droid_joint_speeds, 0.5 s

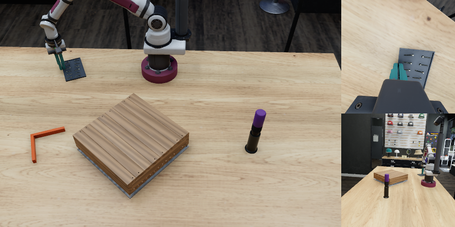R joints 90 53 85 -13 49 54, 0 -467 16, -1 -1 -100, -41 91 0, 3. Camera 1241 123 1080, -67 -4 -74, -5 100 -1

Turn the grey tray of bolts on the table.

[-0.11, -0.05, 0.11, 0.01, -0.08, -0.44, 1.00]
